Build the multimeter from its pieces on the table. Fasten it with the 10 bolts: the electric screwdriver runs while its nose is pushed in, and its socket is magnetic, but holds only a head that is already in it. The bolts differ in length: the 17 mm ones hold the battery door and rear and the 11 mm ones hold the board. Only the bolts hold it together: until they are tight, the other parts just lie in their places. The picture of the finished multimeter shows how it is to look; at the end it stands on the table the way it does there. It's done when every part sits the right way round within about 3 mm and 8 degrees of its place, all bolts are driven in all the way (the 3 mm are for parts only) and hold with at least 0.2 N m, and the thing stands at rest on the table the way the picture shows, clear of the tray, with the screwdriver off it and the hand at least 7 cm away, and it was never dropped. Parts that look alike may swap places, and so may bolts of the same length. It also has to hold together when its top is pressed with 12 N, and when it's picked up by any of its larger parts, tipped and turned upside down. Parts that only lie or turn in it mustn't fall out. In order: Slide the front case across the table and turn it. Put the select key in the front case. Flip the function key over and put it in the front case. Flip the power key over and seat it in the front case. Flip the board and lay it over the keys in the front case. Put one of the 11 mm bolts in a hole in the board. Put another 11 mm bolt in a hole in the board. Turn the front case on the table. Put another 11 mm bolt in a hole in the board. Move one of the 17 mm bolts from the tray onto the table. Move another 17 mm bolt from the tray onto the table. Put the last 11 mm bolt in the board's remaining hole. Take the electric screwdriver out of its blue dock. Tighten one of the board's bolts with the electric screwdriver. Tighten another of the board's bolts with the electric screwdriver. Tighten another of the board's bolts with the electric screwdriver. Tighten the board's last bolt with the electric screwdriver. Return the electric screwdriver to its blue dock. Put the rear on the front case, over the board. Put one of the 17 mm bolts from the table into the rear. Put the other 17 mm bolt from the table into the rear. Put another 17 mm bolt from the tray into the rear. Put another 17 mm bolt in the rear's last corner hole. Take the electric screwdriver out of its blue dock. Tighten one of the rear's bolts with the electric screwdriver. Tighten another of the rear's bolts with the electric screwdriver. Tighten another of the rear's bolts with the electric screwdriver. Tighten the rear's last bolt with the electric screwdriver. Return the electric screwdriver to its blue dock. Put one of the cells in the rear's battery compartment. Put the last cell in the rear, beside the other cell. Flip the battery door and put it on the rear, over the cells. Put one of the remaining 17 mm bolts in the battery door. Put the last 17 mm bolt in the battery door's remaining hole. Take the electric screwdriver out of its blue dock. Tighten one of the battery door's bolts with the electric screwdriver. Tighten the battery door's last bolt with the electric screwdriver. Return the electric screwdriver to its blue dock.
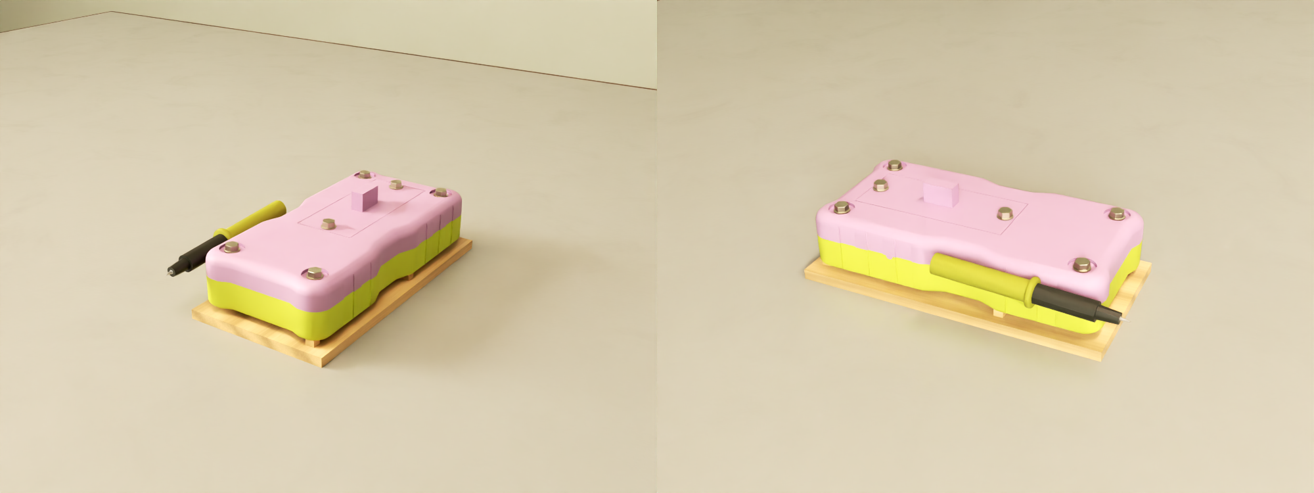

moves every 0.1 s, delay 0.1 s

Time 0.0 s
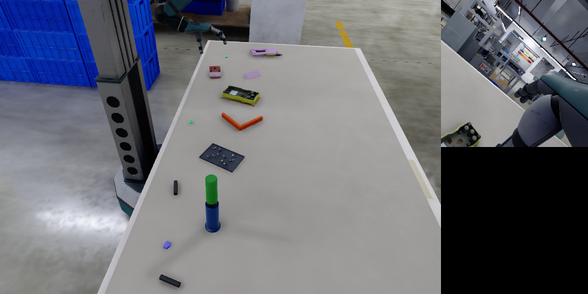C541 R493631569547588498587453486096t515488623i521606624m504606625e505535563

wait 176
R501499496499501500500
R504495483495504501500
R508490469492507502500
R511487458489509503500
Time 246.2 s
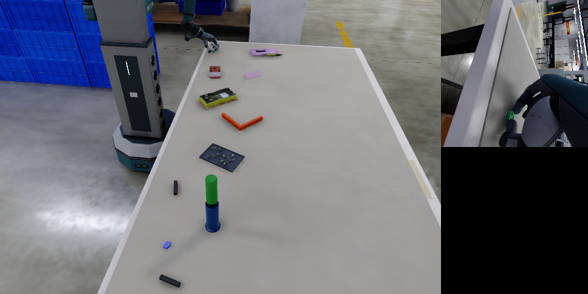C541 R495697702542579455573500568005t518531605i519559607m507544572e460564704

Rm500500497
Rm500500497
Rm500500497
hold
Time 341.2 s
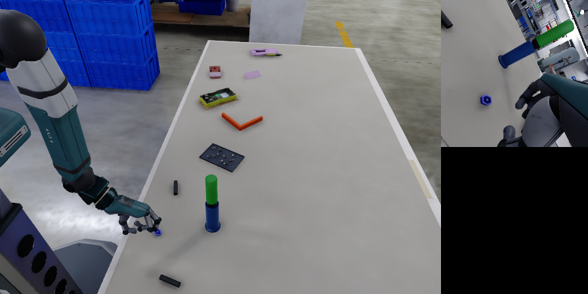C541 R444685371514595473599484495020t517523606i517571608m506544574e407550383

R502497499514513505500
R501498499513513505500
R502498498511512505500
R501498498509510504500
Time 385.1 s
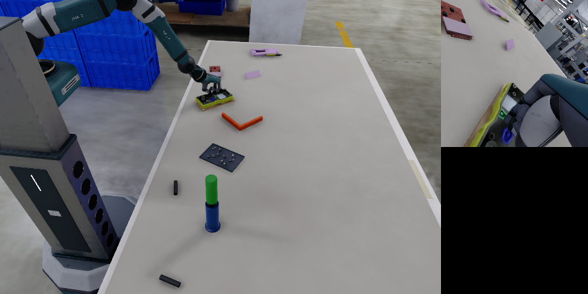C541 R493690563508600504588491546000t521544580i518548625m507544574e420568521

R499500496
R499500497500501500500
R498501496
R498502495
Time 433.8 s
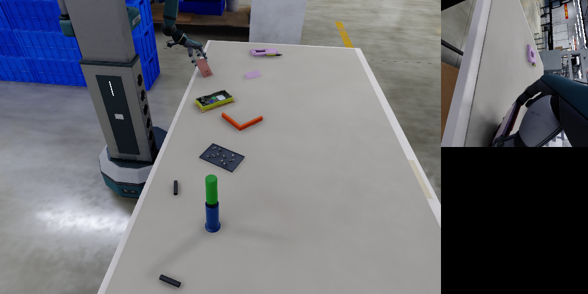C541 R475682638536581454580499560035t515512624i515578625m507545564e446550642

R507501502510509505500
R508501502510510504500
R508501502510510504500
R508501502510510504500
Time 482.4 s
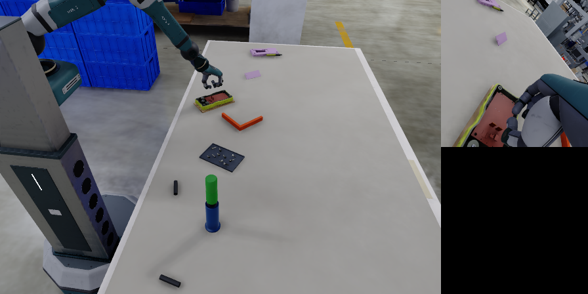C541 R492676557495600501592504539001t518535606i518559608m506544574e418555517

R500493500
hold
hold
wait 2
Rt500502498i499501504
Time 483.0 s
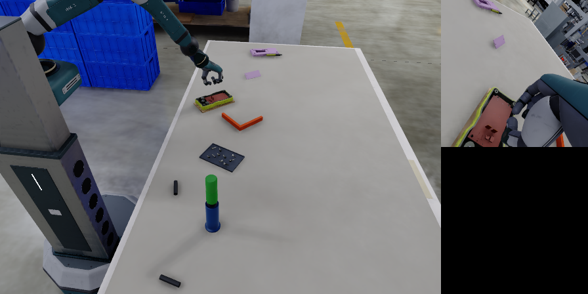C541 R492673557495600501592505539001t518535606i518559608m506544574e417553517

Rt501505492i499493511
Rt502508483i499489514
Rt502506481i499493511
Rt502504484i500493504
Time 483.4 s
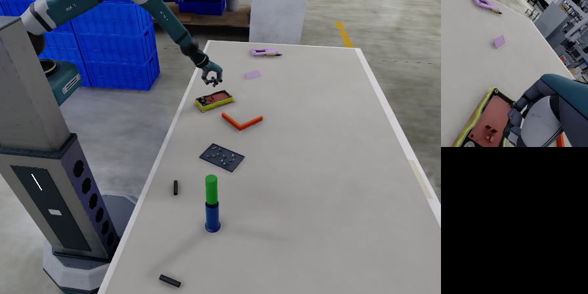C541 R492673557495600501592505539000t519542594i517554623m506544575e417553517

Rt501501491
Rt501501495
Rt500500498i500498499
hold
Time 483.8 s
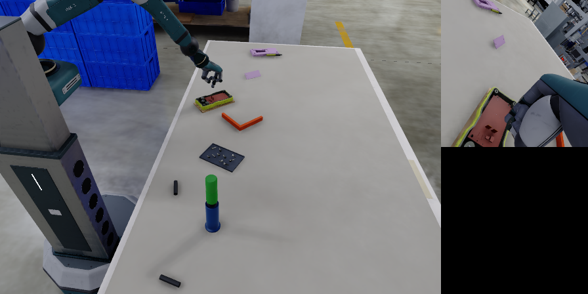C541 R492673557495600501592505539000t521544582i517549625m506544575e417553517

R499502501500499500500
R496506504500498499500
R494510507500497497500
R493513508500496497500
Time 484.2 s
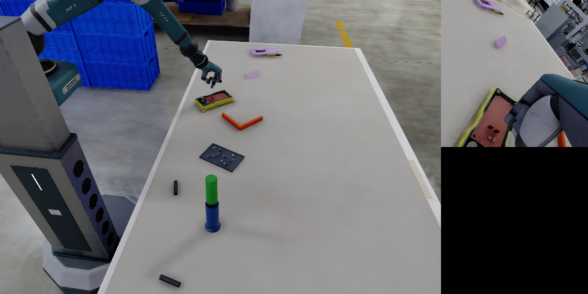C541 R491674557495600501591504540000t521544581i517548624m506544575e417553517

R494512508500496497500
R494511507500496497500
R495508505
R498503503
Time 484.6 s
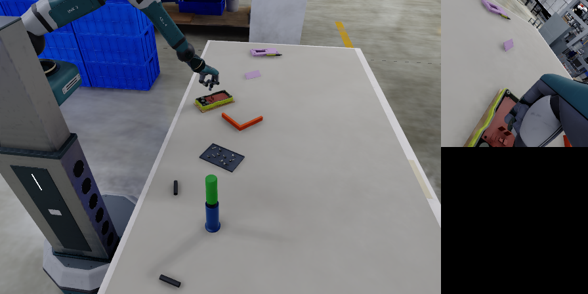C541 R489679560500600500589500545000t521544581i517548624m506544575e417556519

hold
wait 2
R500501500
R500505500
R500509501
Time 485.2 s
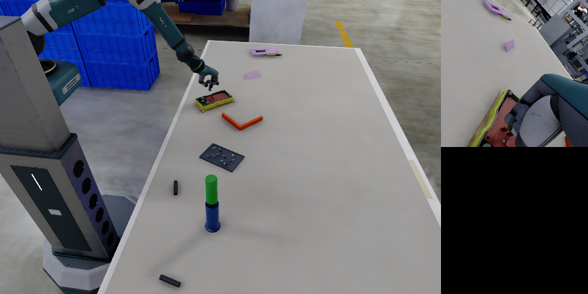C541 R488680561500600500589500546000t521544581i517548624m506544575e417557520

R500511501
R500511500
R500511499
R500511499
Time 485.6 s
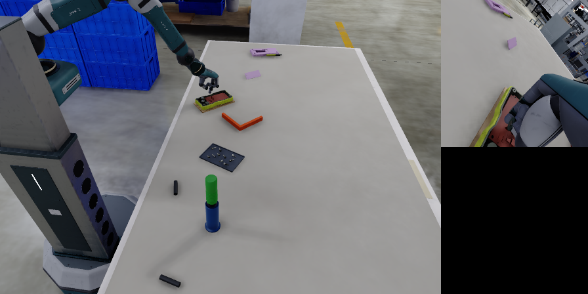C541 R488684561500600500589500546000t521544581i517548624m506544575e418560521

R500507500
hold
R499500500
hold
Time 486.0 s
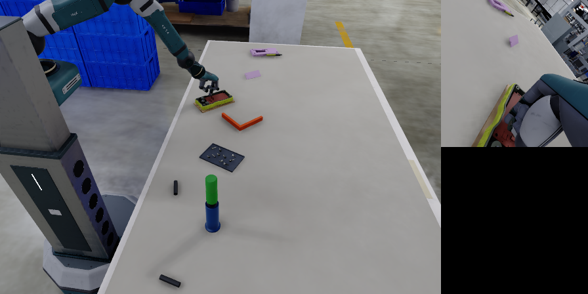C541 R488687561500600500589500546000t521544581i517548624m506544575e419562521

hold
R500500499
R501499498
R501499497
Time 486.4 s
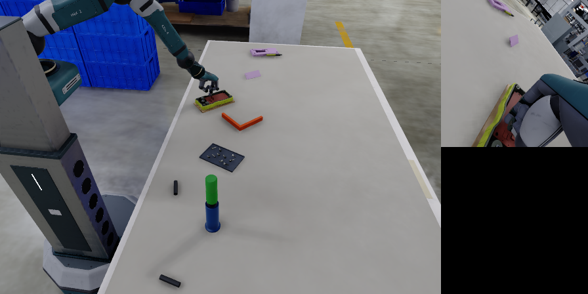C541 R488687561500600500589500546000t521544581i517548624m506544575e419562521

R502499497500501500500
R502500497
hold
R500500498i499503501
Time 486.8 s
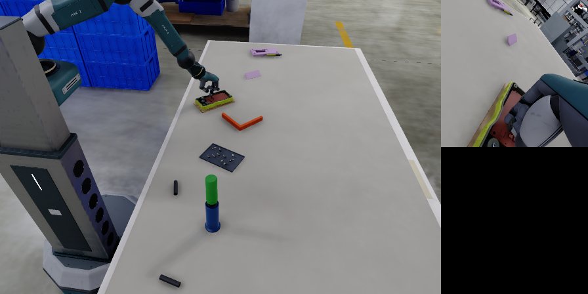C541 R489687560500600500589500545000t521544581i517548624m506544575e419562520

hold
R500499501i499503501
R499498504
R498495504500499500500i500502501
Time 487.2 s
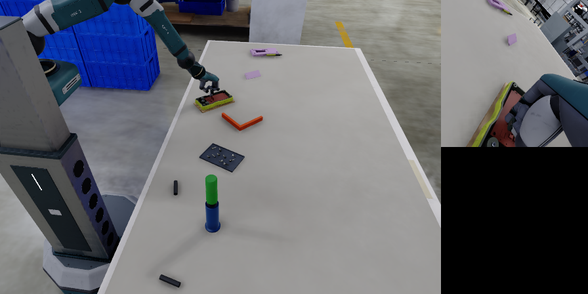C541 R489686560500600500589500545000t521544581i517551625m506544575e419562520

R498490502i501497499
R501485497
R506482489499501499500
R509482484i500498499
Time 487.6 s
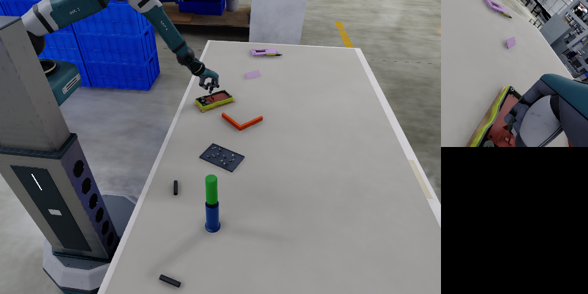C541 R489682560500600500589500546000t521544581i518548624m506544575e418559520

R509482484498501499500i500497499
R507486488
R503493493i500499500
hold
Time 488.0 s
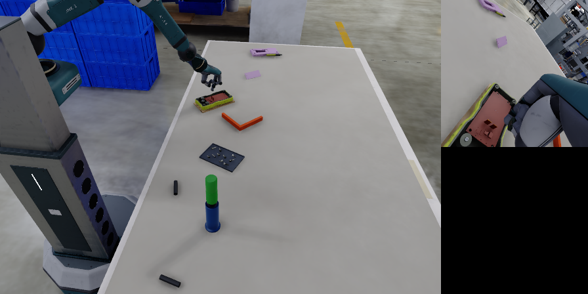C541 R492676554502600498589499545000t521544581i518546623m506544575e418554516

Ri500501501
Ri500502501
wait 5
R500500501
R496504507
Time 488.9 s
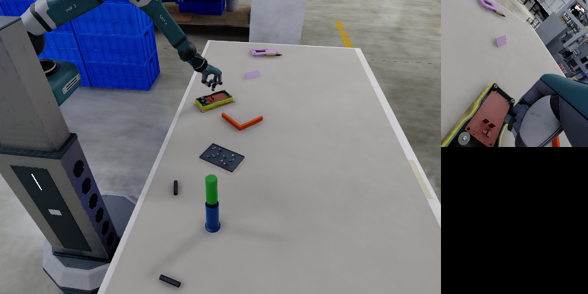C541 R492675554502600498589499545000t521544581i518548625m506544575e418553516

R492509514501499501500
R490511517502499501500
R491509516
R494506509
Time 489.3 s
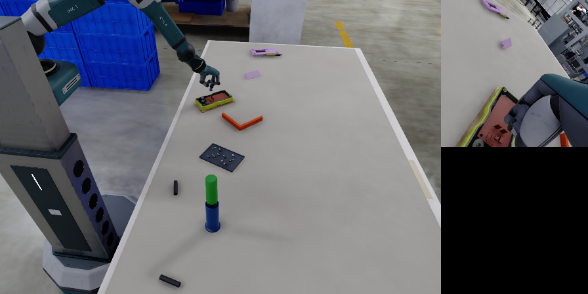C541 R489679559501600500589500546000t521544581i518548625m506544575e417555518

hold
hold
R500499501500500500500
hold
R500504500
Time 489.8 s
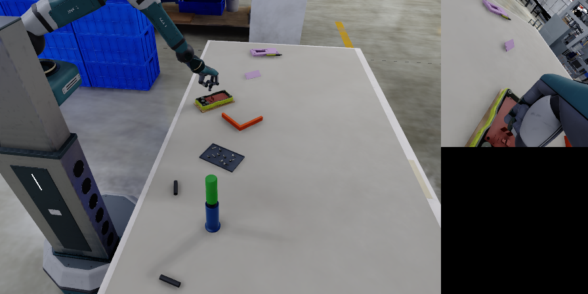C541 R488680561500600500589500546000t521544581i518548625m506544575e417557520

R500511500
R500515500
R500517500
R500513500
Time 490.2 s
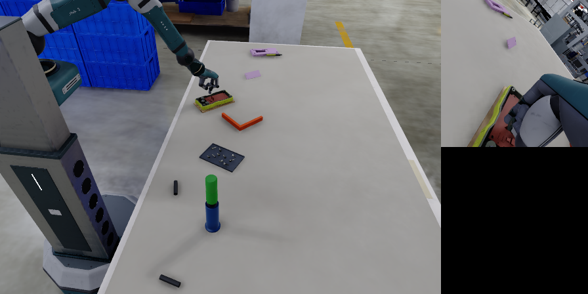C541 R488683561500600500589500546000t521544581i518548625m506544575e418559520

hold
hold
hold
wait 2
R500500498
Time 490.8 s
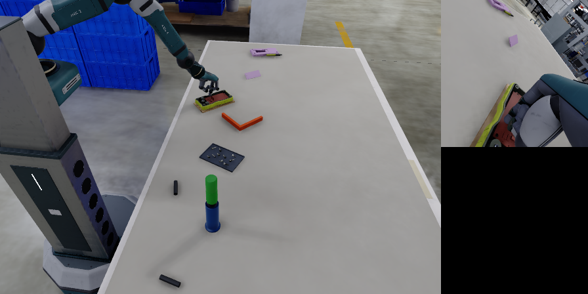C541 R488687561500600500589500546000t521544581i518548625m506544575e419562521

R500500497
R500500497500501500500
R501500498
hold
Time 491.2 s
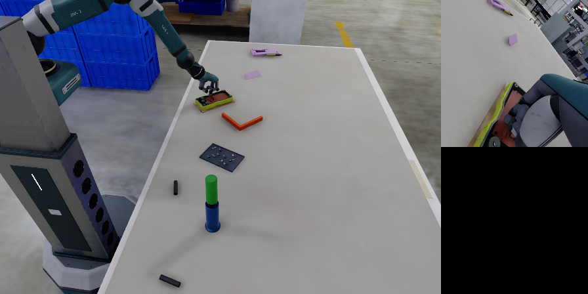C541 R488687560500600500589500546000t521544581i518548625m506544575e419562520

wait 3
R499499501
R499497502
R499492502
R500487500
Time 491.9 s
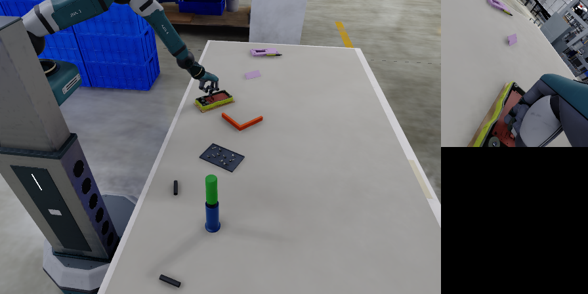C541 R488686560500600500589500545000t521544581i518548625m506544575e419562520

R503482493
R507481486498500499500
R510480484498500499500
R509483485
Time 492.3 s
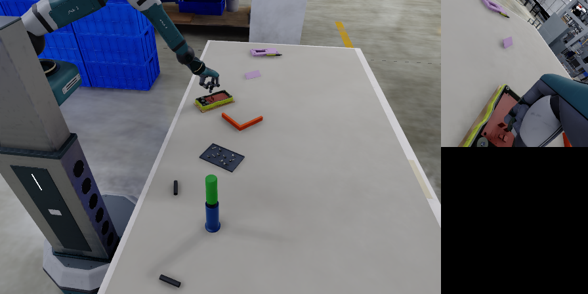C541 R490680558501600499589499545000t521544581i518548625m506544575e418556518

R505490491499501500500
hold
hold
hold
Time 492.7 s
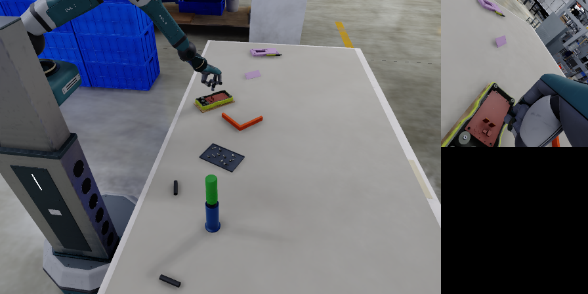C541 R492675554501600498589500545000t521544581i518548625m506544575e417553516

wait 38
Rt500500501i499502501
Rt500499515i498515503
Rt497483536i497536504
Rt495456540i497547500
Rt496451526i500543496
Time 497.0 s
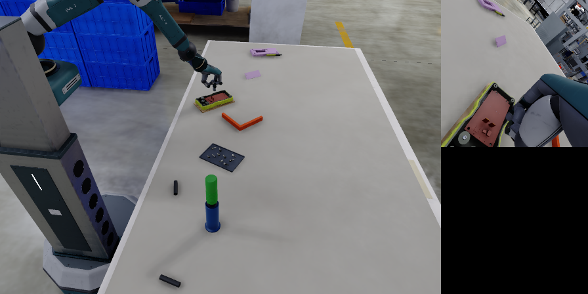C541 R492675553501600498589500545000t520542599i516562628m506544575e417553516

Rt498463507
Rt499482498i501512497
Rt499492498i500506498
hold
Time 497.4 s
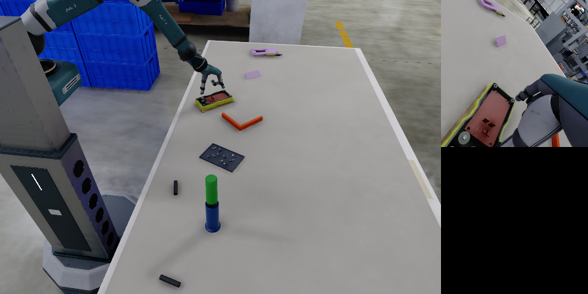C541 R492675553501600498589500545066t516492624i515602625m506544575e417553516

Rt500509501i500493501
R499503502500500501500t501516501i500487501
R498507504501501502500t500514499
R498510507501502503500t500510494i500494498
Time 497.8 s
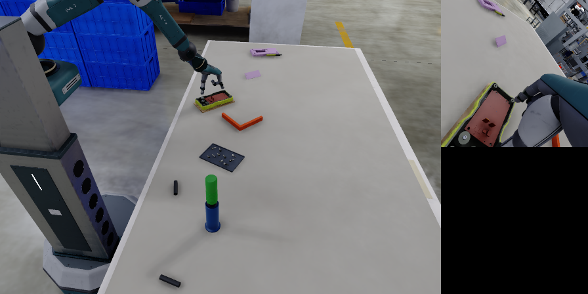C541 R492676554501600498589500545057t515498625i515595627m506544575e418554516

R498511508501502504500t500510487i500492488
R497515508501502503500t500510484i500489482
R498519506501502503500t501510488i501491485
R499521504t501512494i501491493
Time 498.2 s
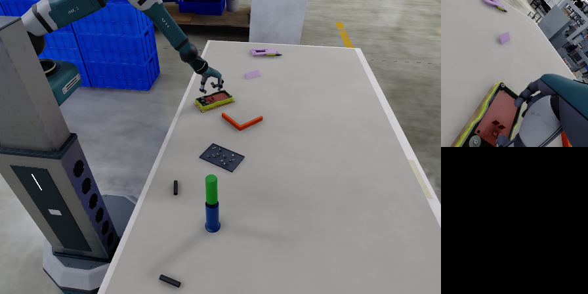C541 R491680557496600499591504542034t516513612i516580615m506544575e419558518

R500519502t501510498i501490498
R499512500t501511499i501488499
Rt501507500i502489500
Ri501495500
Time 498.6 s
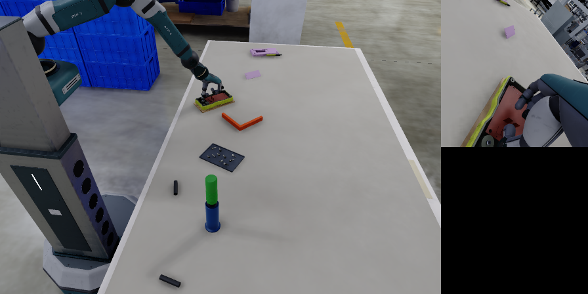C541 R490688558494600500591505541015t517526606i517568608m506544575e420564519

Rt500504500i500496500
Rt499498499i500495498m500500499
R501501500t500504497i502489496m501500497
R501505500t501506496i502489495
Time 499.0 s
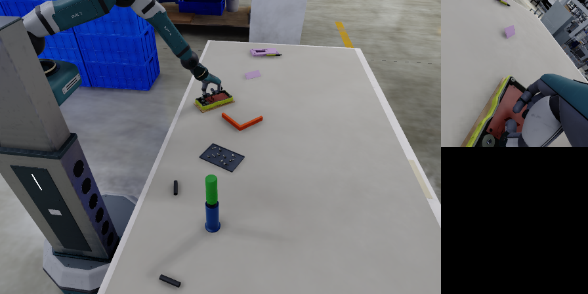C541 R490688558495600500591505541006t517531606i518561608m506544574e420564519

R501507500t501505498i501495498m500500497
R500507500t500499502i499506503m500500502
R500505500i499506503
Ri499506503
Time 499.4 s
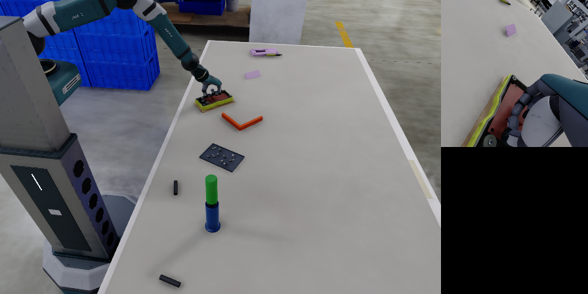C541 R491690558495600500591505541000t518536604i519554605m506544571e421566519

hold
Rt500504500i500496501
Ri500496500
Rt500504500i500495500
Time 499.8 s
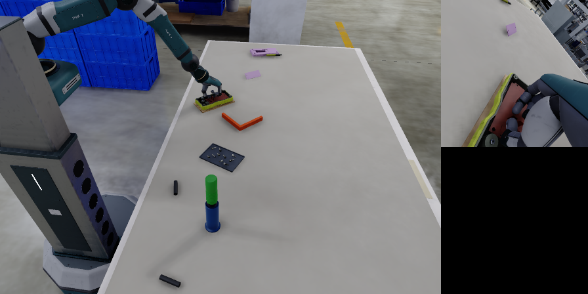C541 R491691558495600500591505541002t518534606i519559608m507544574e421566519

Rt500503500i501495500
hold
Rt500502500
Rt500499499i500499499
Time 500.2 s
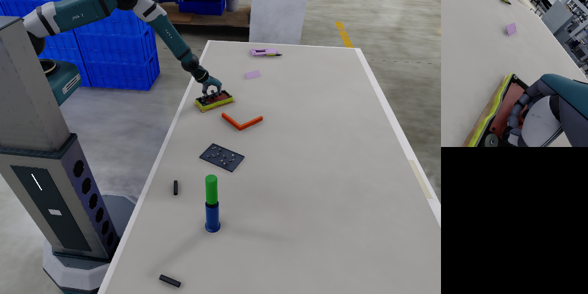C541 R491691558495600500591505541000t518538606i519553608m507544574e421566519

Rt500501498i500497498m500500498
Rm500500497
Rt500503499i500497499m500500497
Rm500500497
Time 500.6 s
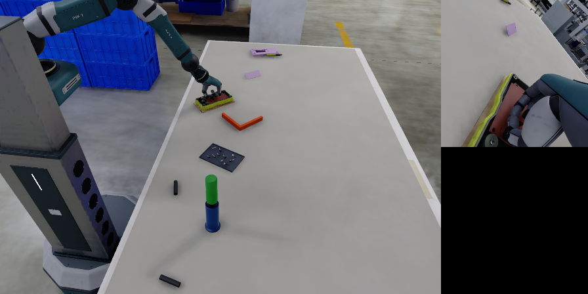C541 R491691558495600500591505541000t518538605i519551607m507544572e421566519

Rm500500497
Ri501497498m500500497
Rm500500497
Rm500500497
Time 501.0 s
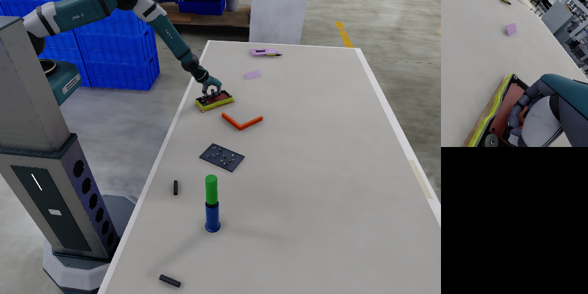C541 R491691558495600500591505541000t517538606i519551608m507544568e421566519

Rm500500497
Rt501503499m500501498
hold
hold
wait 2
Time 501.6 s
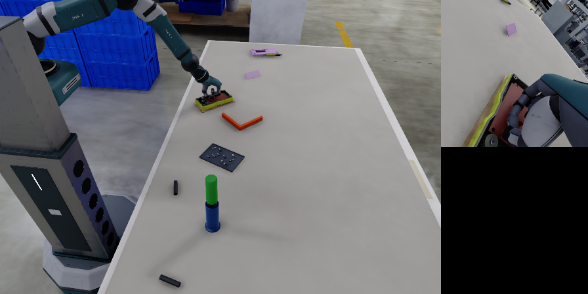C541 R491691558495600500591505541000t518539606i520551607m507545564e421566519

hold
hold
hold
hold
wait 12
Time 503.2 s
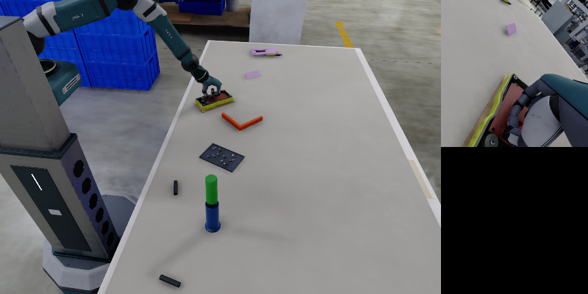C541 R491691558495600500591505541000t518539606i520551607m507545564e421566519

hold
hold
hold
hold
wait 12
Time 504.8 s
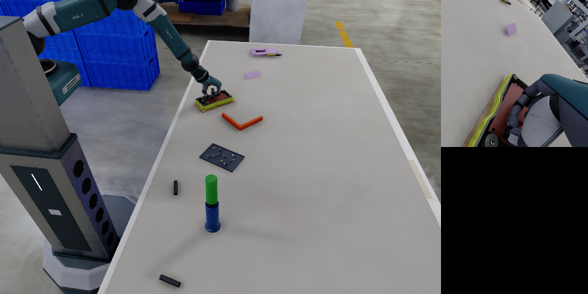C541 R491691558495600500591505541000t518539606i520551607m507545564e421566519

hold
R500500500500499500500
R500500501499498499500
hold
R500500501i500497499
hold
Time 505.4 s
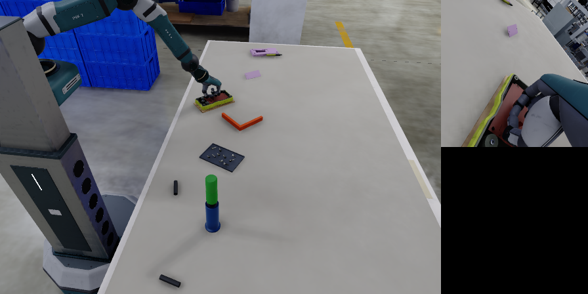C541 R491691558496600499590504543000t518539606i520551607m507545564e421567520

hold
hold
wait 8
R500500500499498500500
R501500501497496499500
